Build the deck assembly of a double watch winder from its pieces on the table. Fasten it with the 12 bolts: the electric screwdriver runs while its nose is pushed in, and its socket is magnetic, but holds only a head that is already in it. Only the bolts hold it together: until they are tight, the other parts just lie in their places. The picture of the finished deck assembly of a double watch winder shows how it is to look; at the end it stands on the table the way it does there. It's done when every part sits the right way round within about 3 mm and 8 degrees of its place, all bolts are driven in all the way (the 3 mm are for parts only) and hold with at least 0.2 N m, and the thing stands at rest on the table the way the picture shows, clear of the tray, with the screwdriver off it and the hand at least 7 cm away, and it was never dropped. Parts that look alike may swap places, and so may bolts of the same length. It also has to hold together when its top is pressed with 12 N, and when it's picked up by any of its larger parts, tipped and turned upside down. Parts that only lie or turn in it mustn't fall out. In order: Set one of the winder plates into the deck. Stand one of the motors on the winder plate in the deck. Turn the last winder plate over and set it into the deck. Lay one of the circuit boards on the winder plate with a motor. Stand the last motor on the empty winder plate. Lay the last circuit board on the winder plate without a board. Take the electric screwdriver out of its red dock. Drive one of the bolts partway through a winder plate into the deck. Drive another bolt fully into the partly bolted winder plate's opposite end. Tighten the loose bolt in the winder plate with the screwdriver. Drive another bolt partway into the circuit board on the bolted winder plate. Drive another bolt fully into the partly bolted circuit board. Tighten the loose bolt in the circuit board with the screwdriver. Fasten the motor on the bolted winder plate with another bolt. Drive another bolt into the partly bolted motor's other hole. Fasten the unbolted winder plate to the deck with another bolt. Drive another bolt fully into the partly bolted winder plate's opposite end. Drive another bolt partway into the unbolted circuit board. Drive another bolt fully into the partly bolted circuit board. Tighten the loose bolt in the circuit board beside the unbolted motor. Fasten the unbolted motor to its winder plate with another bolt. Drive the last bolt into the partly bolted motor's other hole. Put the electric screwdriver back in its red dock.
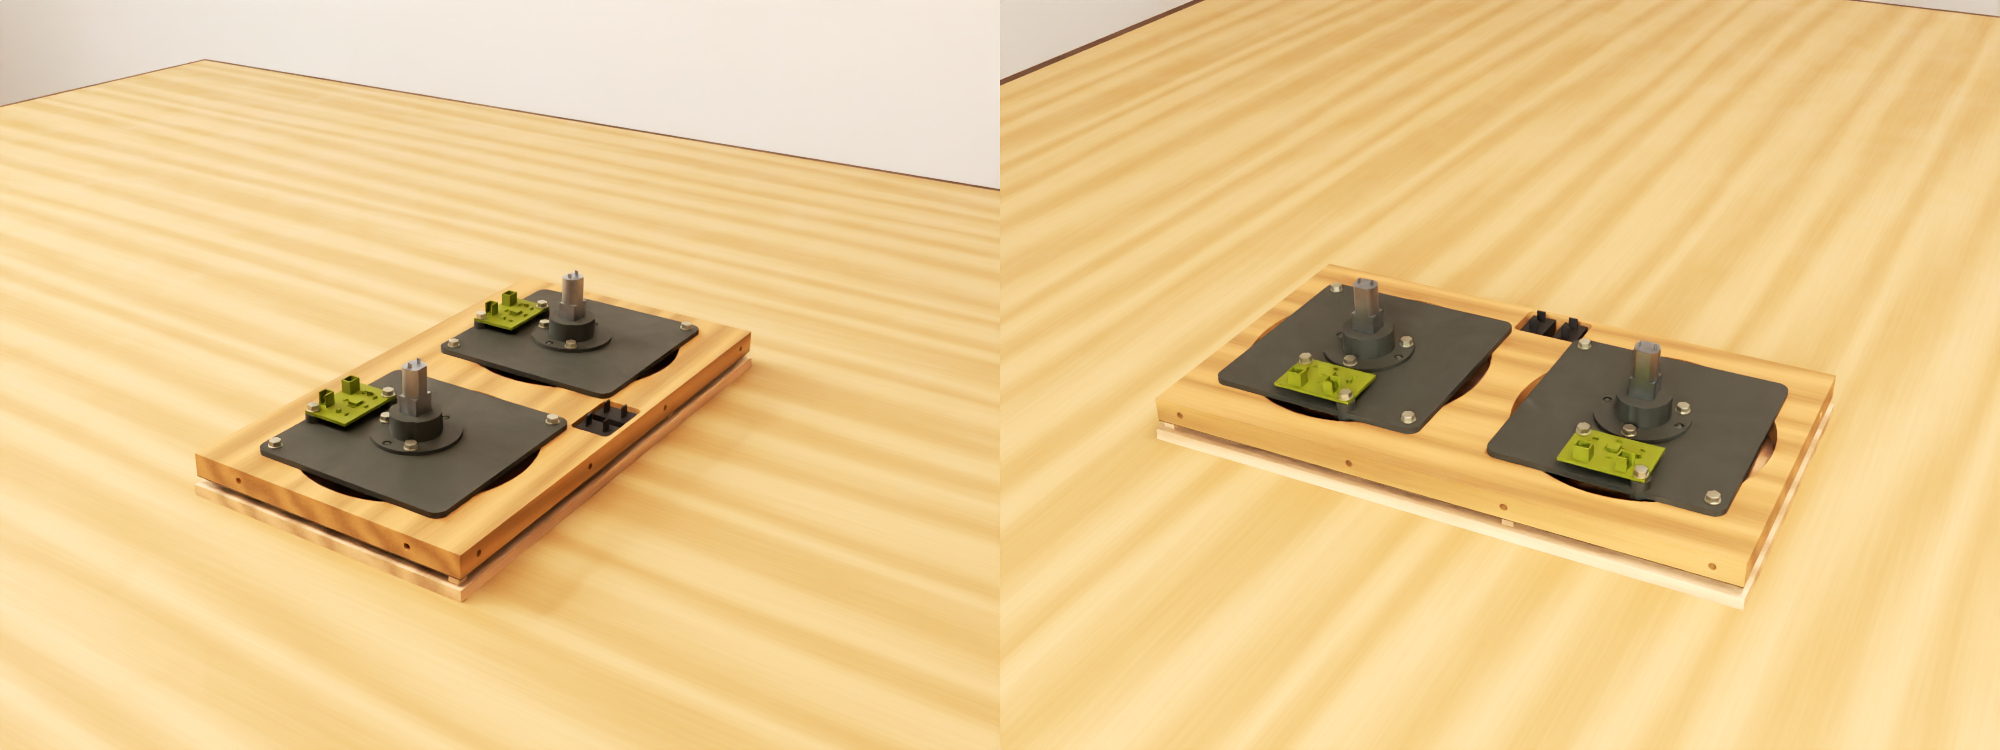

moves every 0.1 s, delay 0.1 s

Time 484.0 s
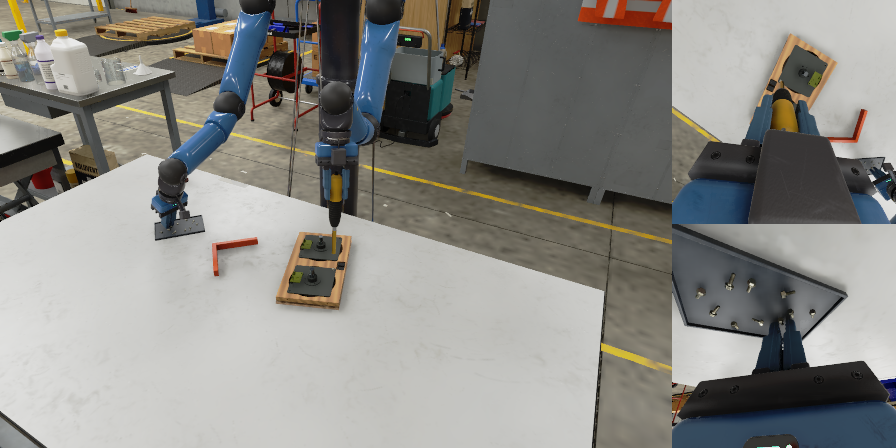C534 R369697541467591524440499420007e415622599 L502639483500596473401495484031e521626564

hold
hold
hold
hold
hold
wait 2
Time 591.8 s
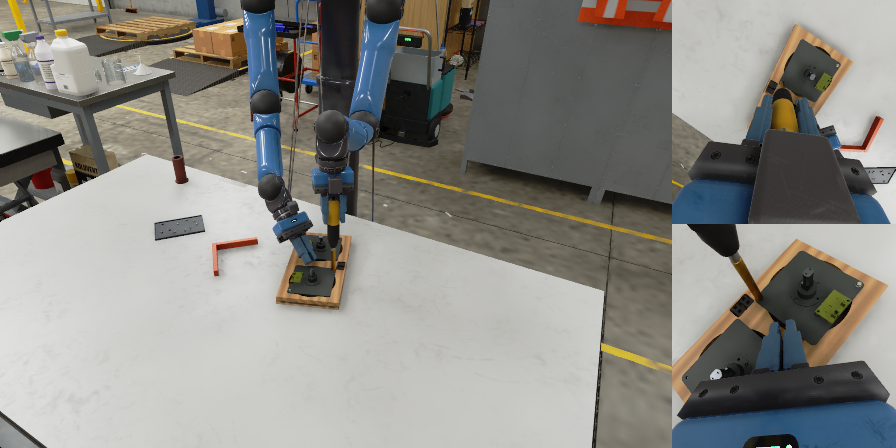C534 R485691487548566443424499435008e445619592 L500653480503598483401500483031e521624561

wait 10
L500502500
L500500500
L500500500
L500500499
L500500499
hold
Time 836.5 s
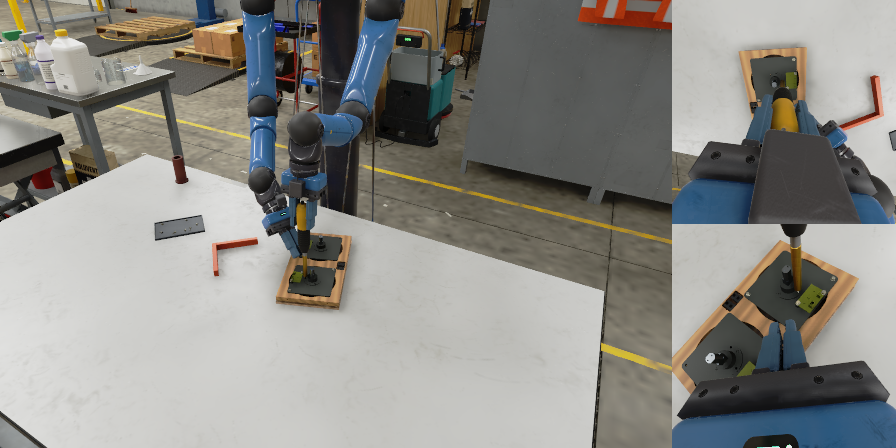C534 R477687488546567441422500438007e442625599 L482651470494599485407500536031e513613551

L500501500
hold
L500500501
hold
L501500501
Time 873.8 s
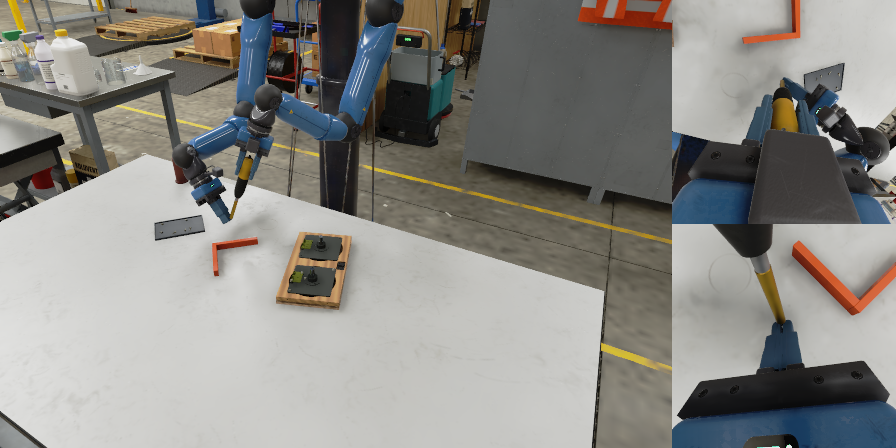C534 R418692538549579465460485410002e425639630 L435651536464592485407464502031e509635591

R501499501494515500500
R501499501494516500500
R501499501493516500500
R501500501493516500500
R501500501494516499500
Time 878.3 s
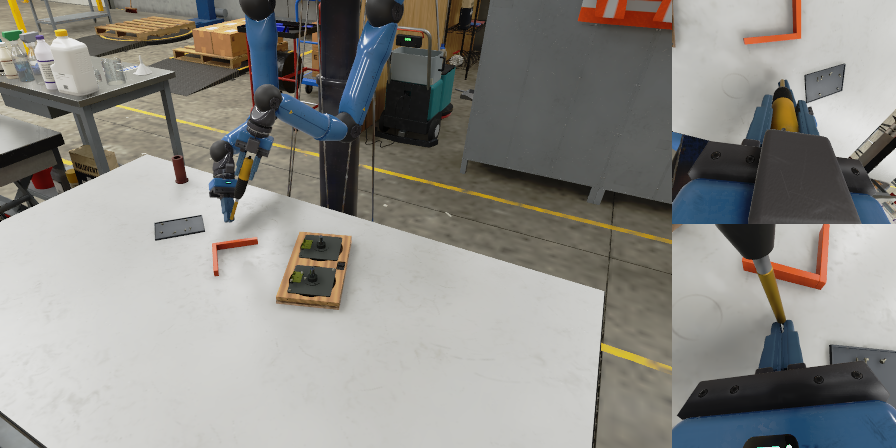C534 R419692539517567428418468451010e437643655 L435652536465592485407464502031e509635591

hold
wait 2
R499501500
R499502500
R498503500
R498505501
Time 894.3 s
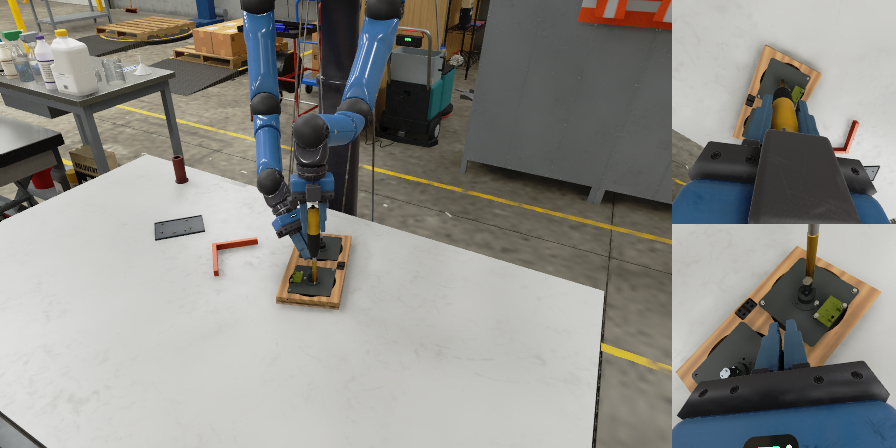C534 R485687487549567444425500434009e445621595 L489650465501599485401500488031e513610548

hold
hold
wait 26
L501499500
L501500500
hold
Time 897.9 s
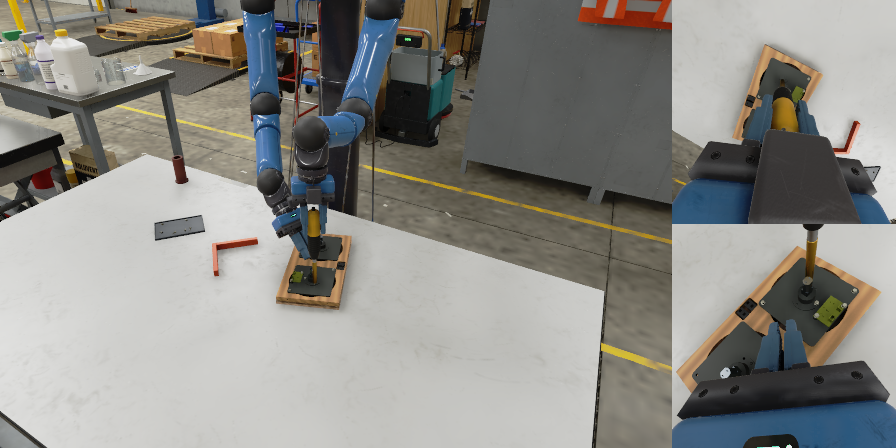C534 R485687487549567444425500434009e445621595 L489651465501599485401499488031e514610548

L500501500500500499500
hold
hold
hold
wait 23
R500503500
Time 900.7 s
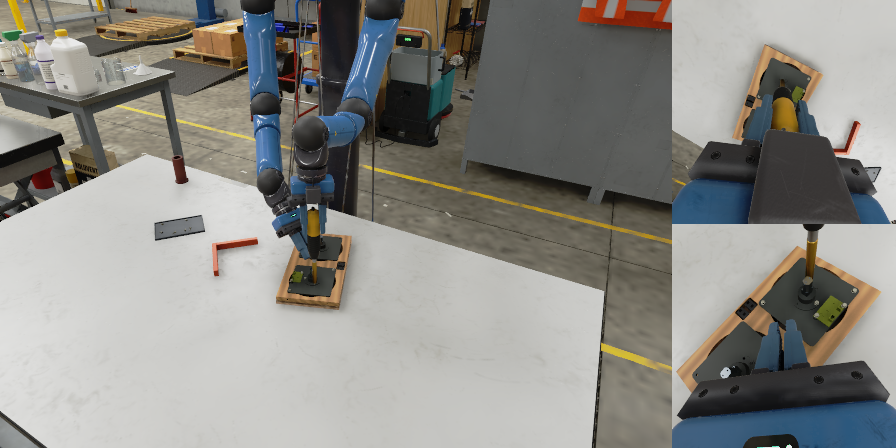C534 R485687487549567444425500434009e445621595 L489651465502599485401500488031e514610548

R500508501 L501502500
R500510501 L501503500
R500508500 L501504500
R500505499 L500505500
R500505499
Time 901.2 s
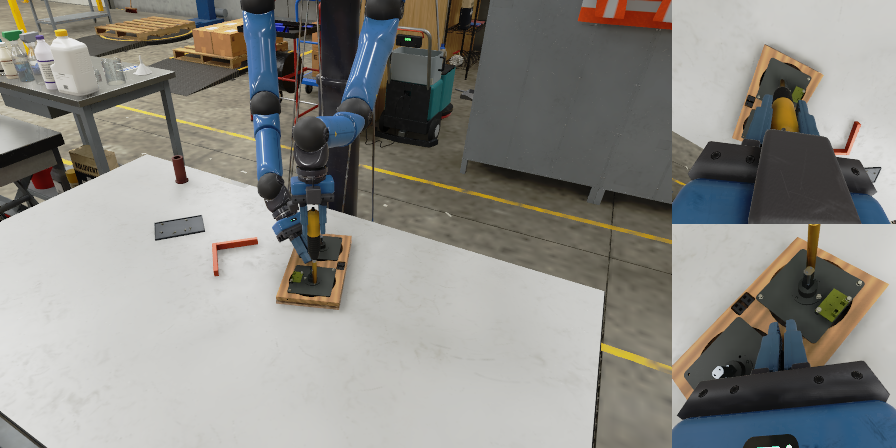C534 R485691488549567444425500434009e445620593 L489652465501599485401500488031e514610548

hold
R501505500
hold
R500505501
hold
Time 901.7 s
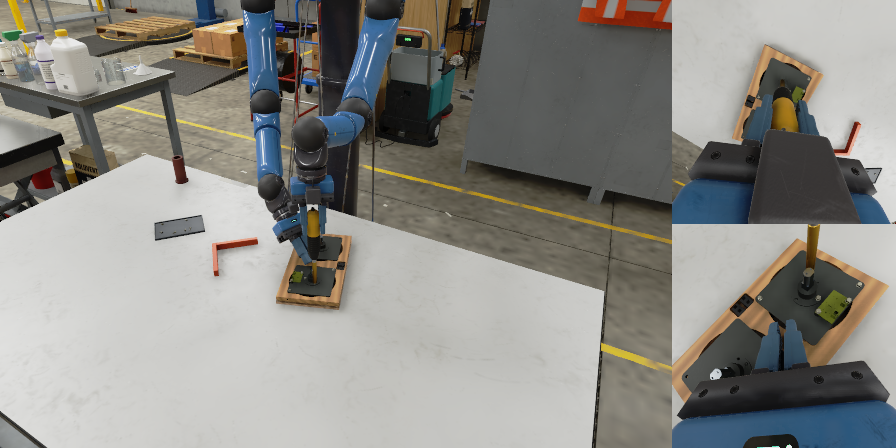C534 R485691487549566443424499434009e445618592 L489652465502599485401500488031e513610548

L501504499
hold
L501504499
L500505499
hold
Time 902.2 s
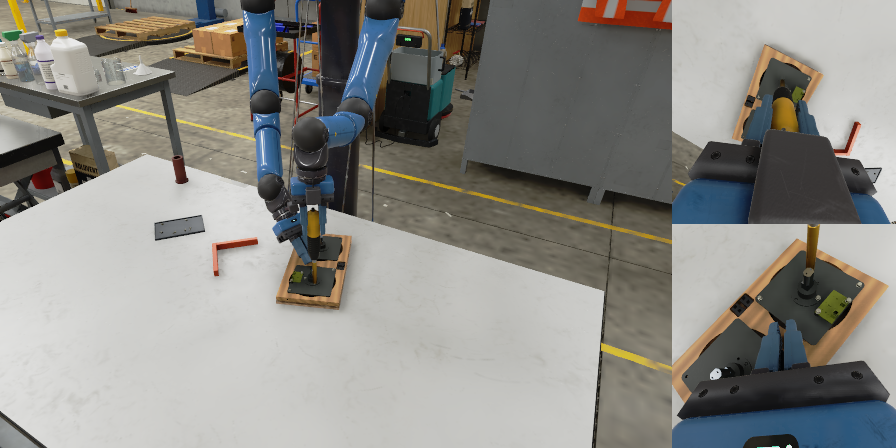C534 R485691487549566443424499434009e445618592 L489652465502599485401500488031e513610548

L500504500
hold
hold
L501504499
hold
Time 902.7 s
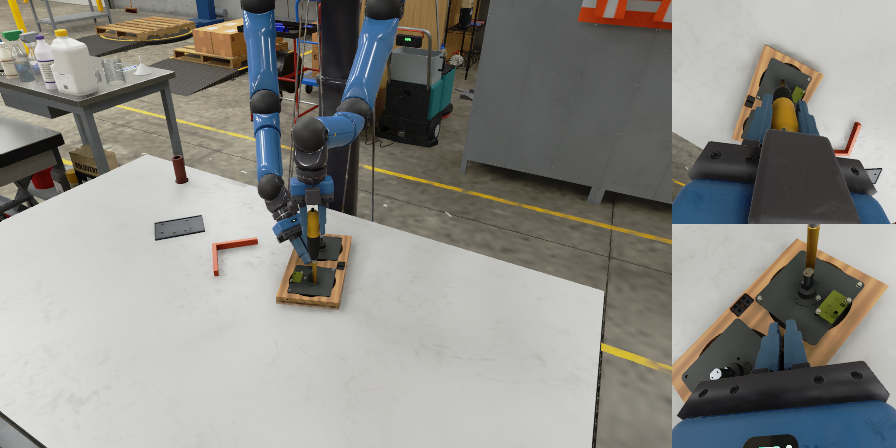C534 R485691487549566443424499434009e445618592 L489652465502599485401500488031e513610548

hold
L500505499
hold
hold
hold
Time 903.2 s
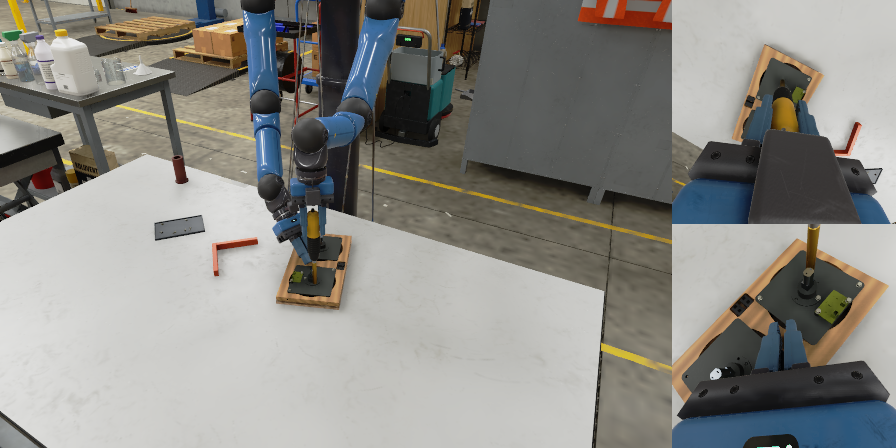C534 R485691487549566443424499434009e445618592 L489652465502599485401500488031e513610548

L501504500
hold
hold
hold
hold
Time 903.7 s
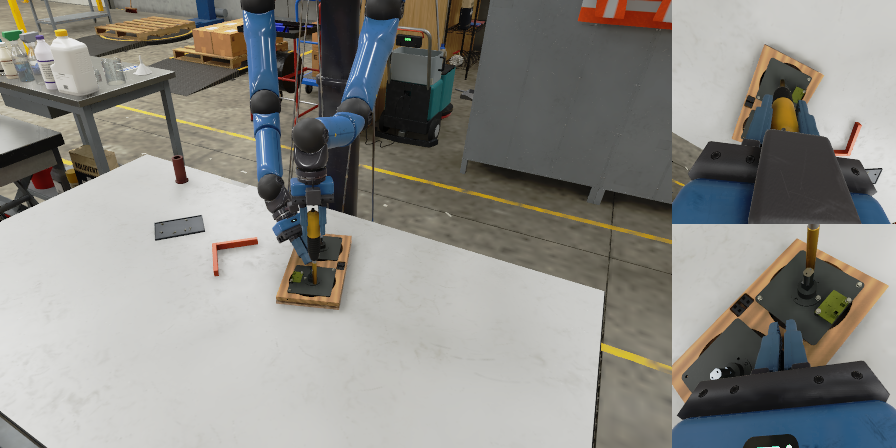C534 R485691487549566443424499434009e445618592 L489652465502599485401500488031e514610548

L500504500
hold
hold
hold
L500505499
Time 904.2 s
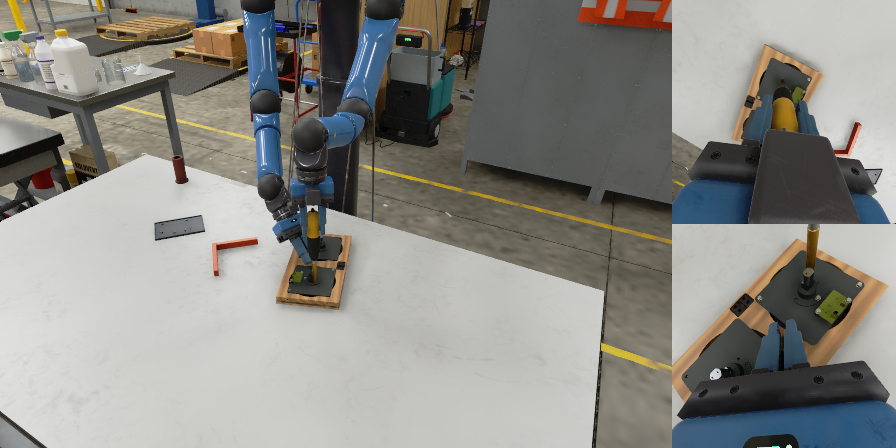C534 R485691487549566443424499434009e445618592 L488652465502599484401500488031e513611548

hold
hold
L501504500
hold
L501505500
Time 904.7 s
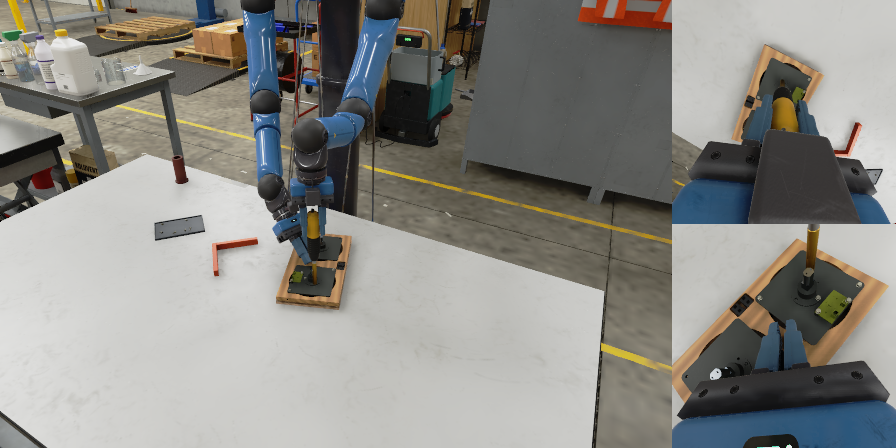C534 R485691487549566443424499434009e445618592 L489653465502599484401500488031e513610548

hold
hold
hold
hold
hold
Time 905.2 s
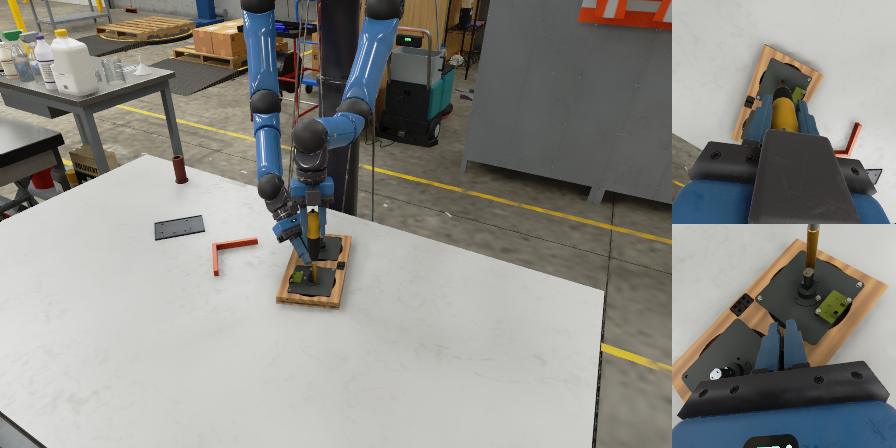C534 R485691487549566443424499434009e445618592 L489653465502599484401500488031e513611549

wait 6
L500504499
L500502499
L501501499
L501500499
L501500498
hold
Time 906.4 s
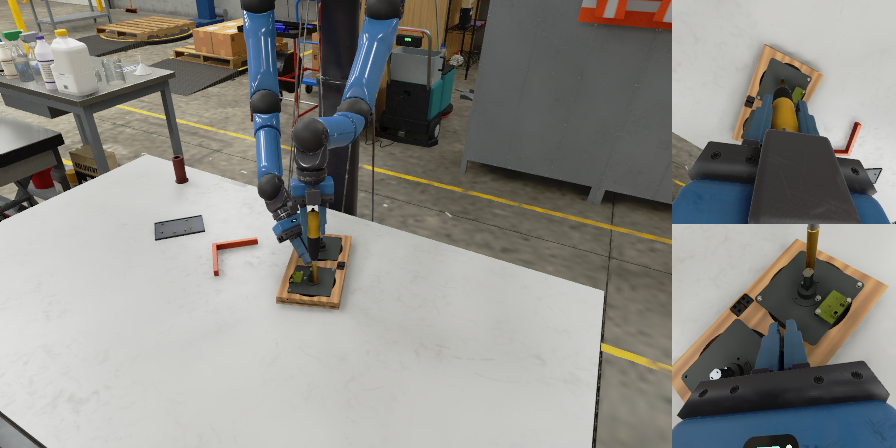C534 R485691487549566443424499434009e445618592 L489652465502599485401500488031e514610548

hold
hold
hold
hold
hold
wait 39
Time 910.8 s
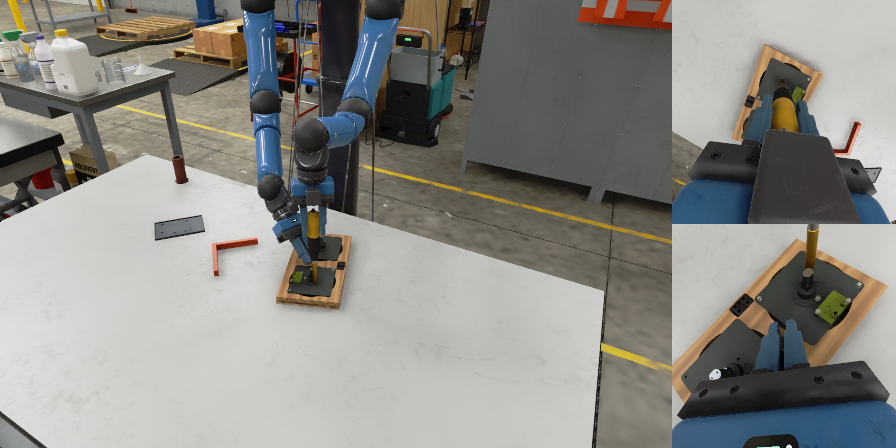C534 R485691487549566443424499434009e445618592 L489652465501599485401500488031e514610548

hold
hold
hold
hold
hold
hold
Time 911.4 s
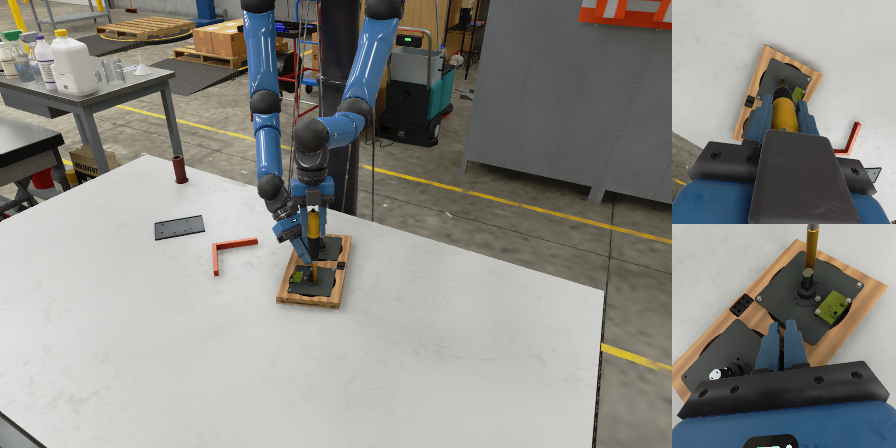C534 R485691487549566443424499434009e445618592 L489652465501599485401500488031e514610548

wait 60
L500496499
L501489499
L501478499
L501472500
L500473500
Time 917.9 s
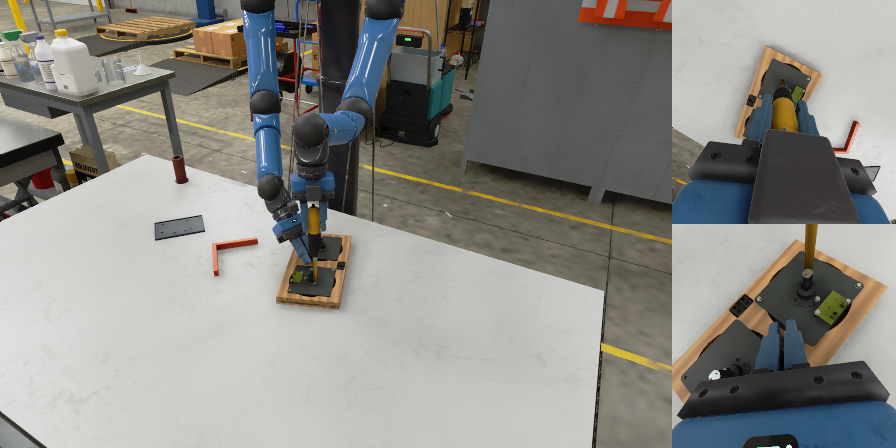C534 R485691487549566443424499434009e445618592 L489646465502599485401500488031e513608547

R500504503 L499479499
R499496503 L499488499
R496485505502500501500
R483484513504500504500
R468493525506500507500
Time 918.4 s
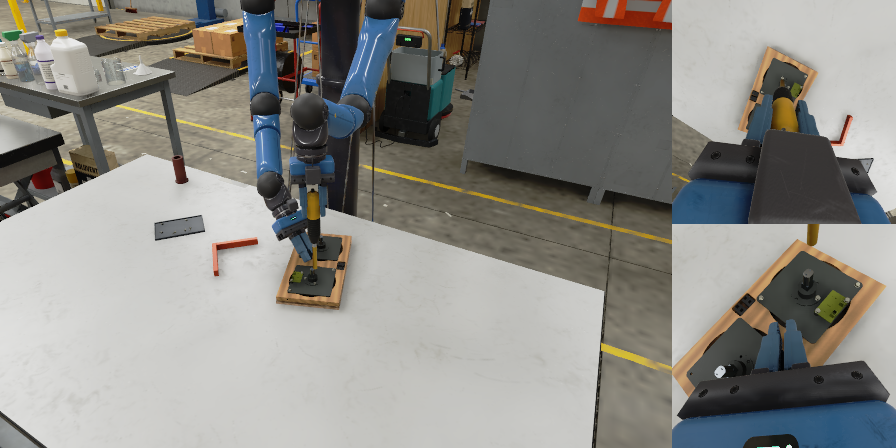C534 R484688488548567444425500434009e445622595 L489639464502599485401500488031e513607545

R460500531507500508500 L500497502
R458502531508500508500
R457503530509500508500
R456504530510501509500
R456503530511502509500
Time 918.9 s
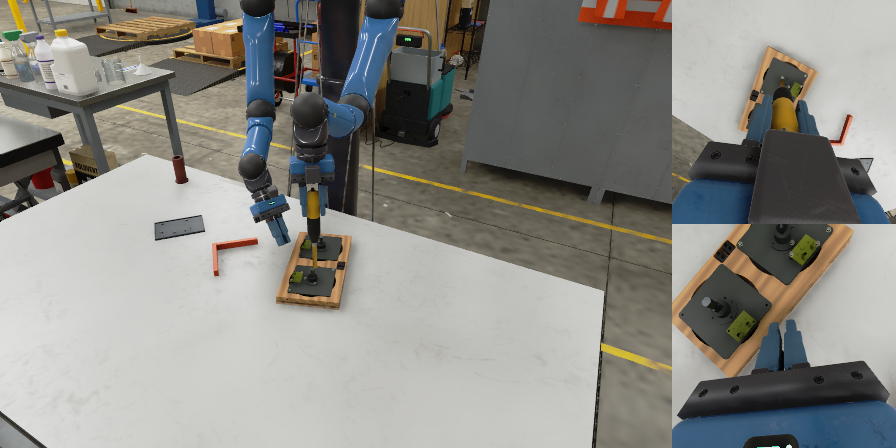C534 R464687503538580454425498434009e438631609 L489639465502599485401500488031e513607545

R456501530511503509500
R456501530511504509500
R456502530511504508500
R456502530511504508500
R457502531512505508500
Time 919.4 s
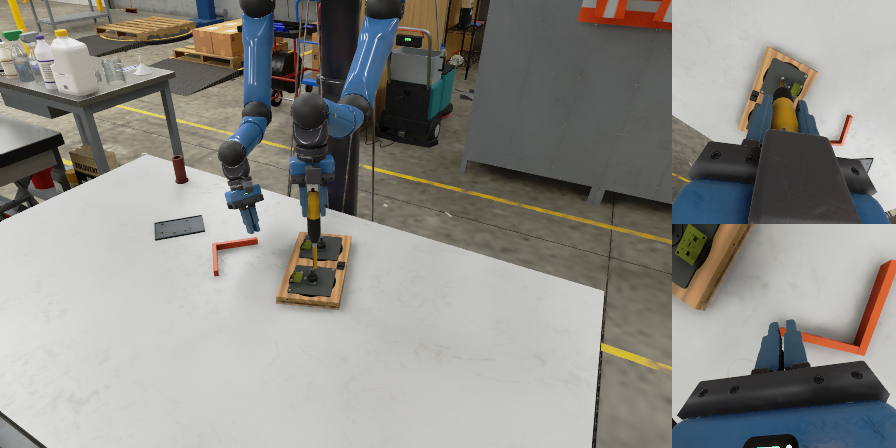C534 R439688519521593470421498439009e433635616 L489639465502599485401500488031e513607545

R457501532513507508500
R457501533513507509500
R457501533513507508500
R457500532513508508500
R457500532513510508500
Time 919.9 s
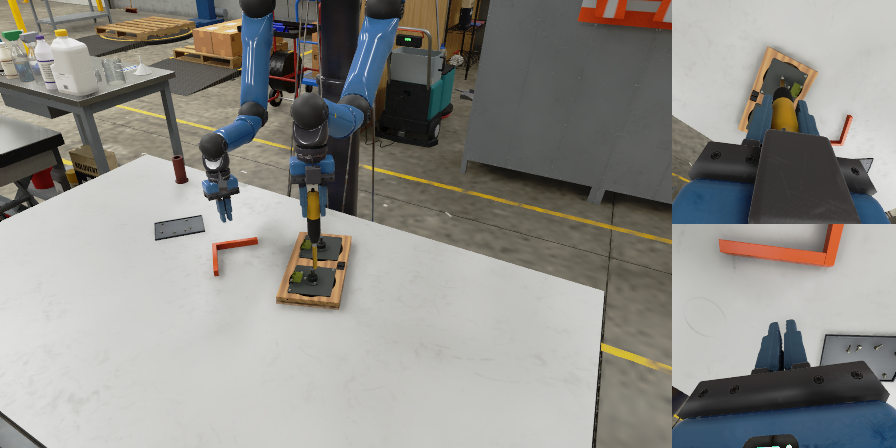C534 R413689538503600492413499450009e428636620 L489639465502599485401500488031e513607545

R457500532513510507500
R457500532513510507500
R457499532513511507500
R458499532513512506500
R460500530513512506500
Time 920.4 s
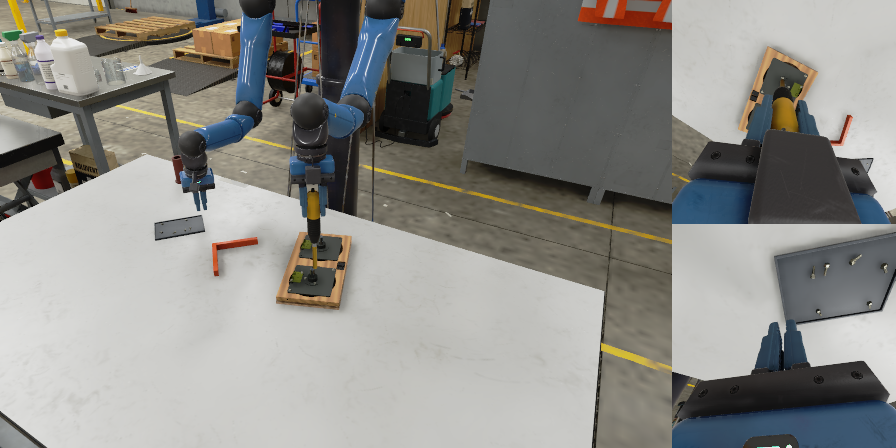C534 R390688555491598517405497468009e423635620 L489639465502599485401500488031e513607545

R468500524510509505500
R478499517507506503500
R488499509504503502500
R496499503
hold
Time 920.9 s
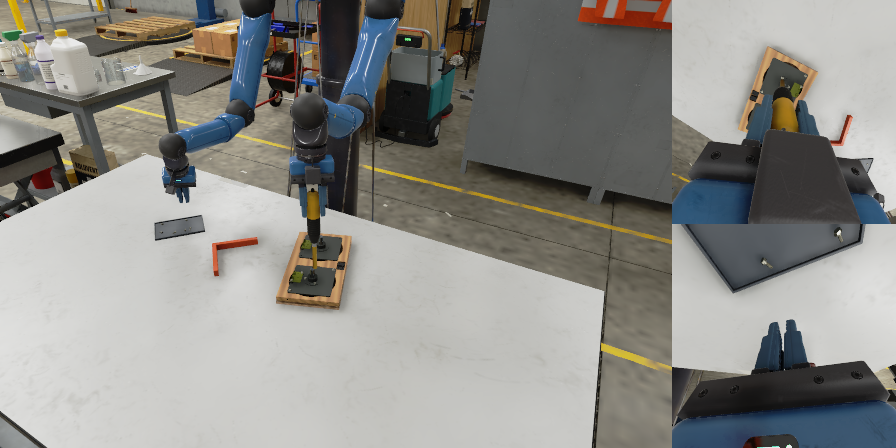C534 R377688564488594531402495480009e419634618 L489639465502599485401500488031e513607545

hold
R500500501
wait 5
R500496500 L500495501
R500489500e500489499 L500488501e500489500
R500481501e500479500 L500480500e500479500
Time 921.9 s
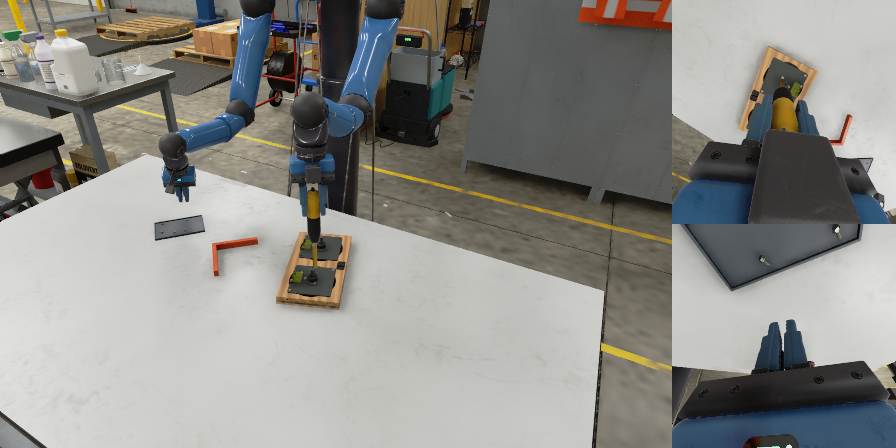C534 R377686564488594532402494479009e419632618 L489637465502599485401500488031e513605545

R500477501e500474500 L500476500e501475500
R501478501e500476500 L500477501e501477500
R500481501e500480500 L500480501e501481500
R500489501 L500488501
hold
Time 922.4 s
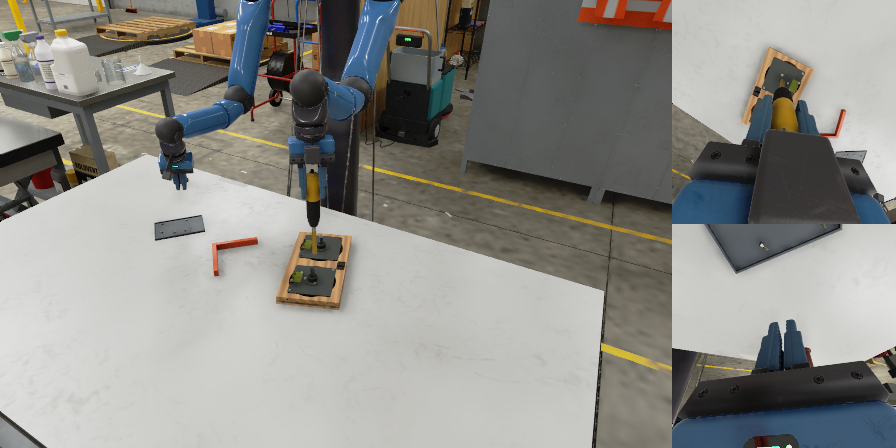C534 R377676565488594531402494479009e419622618 L489626465502599485401500488031e513595545

hold
hold
R500499500
hold
hold
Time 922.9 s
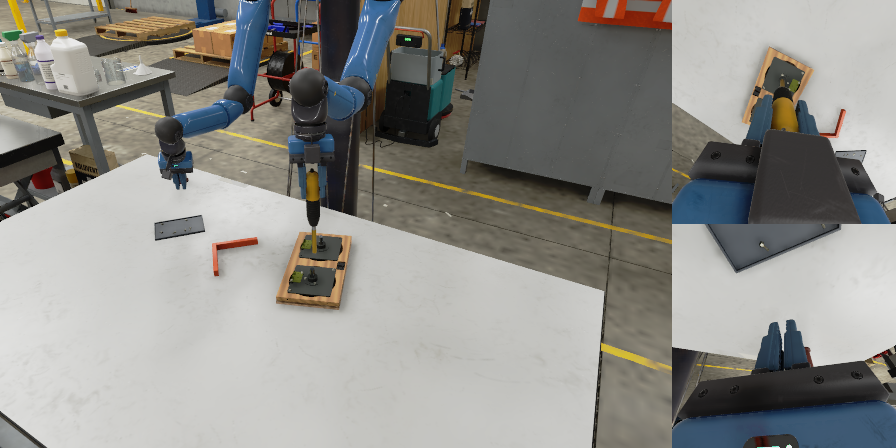C534 R377676565488594532402494479009e419622618 L489626465502599485401500488031e513595545

hold
hold
B500498501
B498492510
B495481526
B492470541
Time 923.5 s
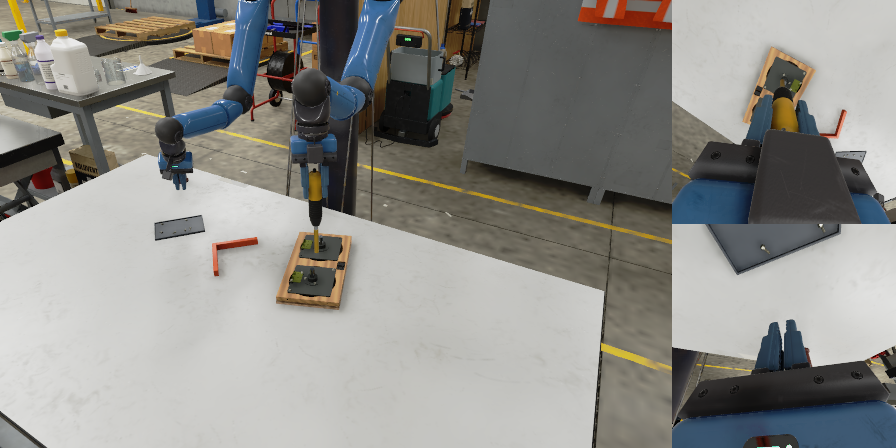C534 R377676563487594531403494477009e418622618 L491627465502599485401500486031e513594546

B490461550
B490457556
B490458556
B491463550
B493472538
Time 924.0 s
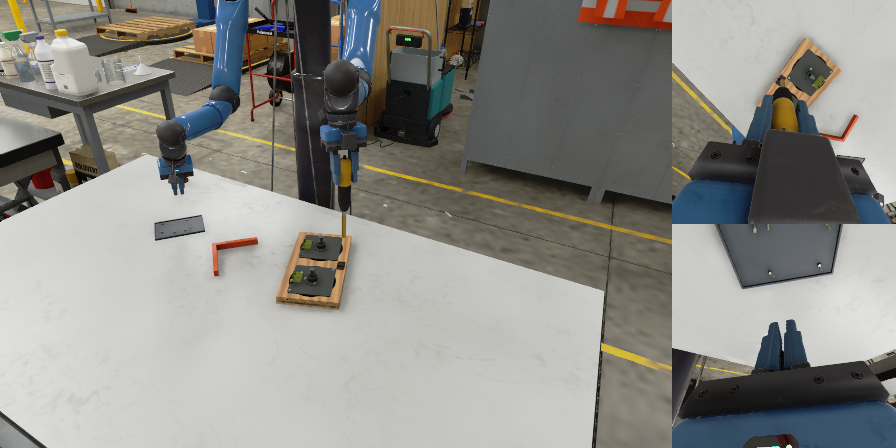C534 R377676554482594528409494459009e408622615 L508626482505599485406500466031e514594563

B496484524
hold
hold
hold
hold
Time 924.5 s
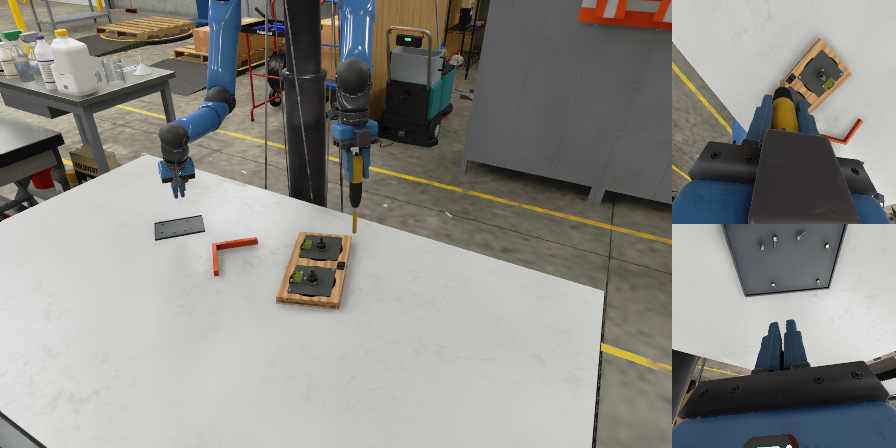C534 R379676551480594527412494453009e405622614 L514626486506599486408500461031e515594570

hold
hold
hold
hold
hold
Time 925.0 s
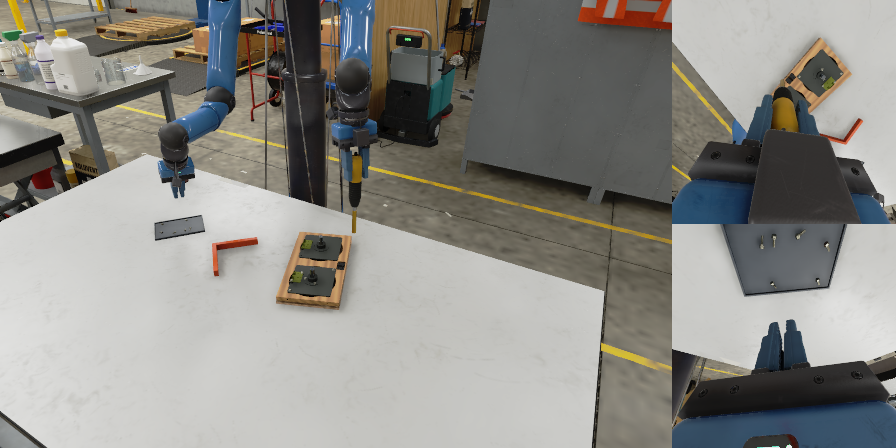C534 R378676551480594527412494453009e405622614 L514626486506599486408500461031e515594570

hold
hold
hold
hold
R500501501
